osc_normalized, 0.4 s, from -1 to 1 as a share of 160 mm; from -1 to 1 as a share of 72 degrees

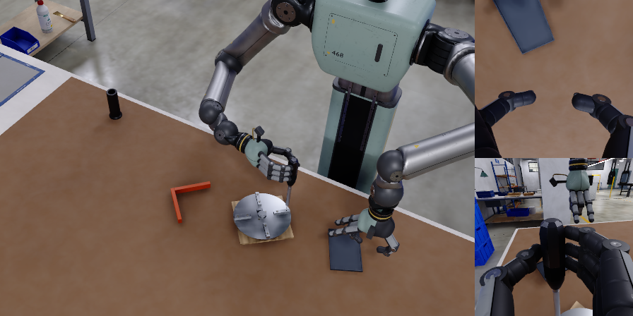R 417 -54 228, 12 99 -3, 99 -11 4, 23, tips 0 -21 145, 23 19 146, 0 19 146, -23 18 147. L 535 240 187, 0 1 -100, 3 100 1, 40, tips 0 30 129, 23 -102 129, 0 -28 131, -23 -103 129. Base. Camera 1499 333 1477, -61 -32 -73, -48 88 2

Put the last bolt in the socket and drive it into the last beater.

[-0.007, -0.003, -0.026, 0.000, 0.000, 0.000, 0.88, 0.000, 0.000, 0.000, 0.000, 0.000, 0.000, 0.000, 0.000, 0.000, 0.000, 0.000, 0.000, 0.000, 0.000, 0.000, 0.000, 0.000, 0.000, 0.35, 0.000, 0.000, 0.000, 0.000, 0.009, 0.004, 0.000, 0.000, 0.000, 0.000, 0.000, 0.000, 0.000, 0.000, 0.000]
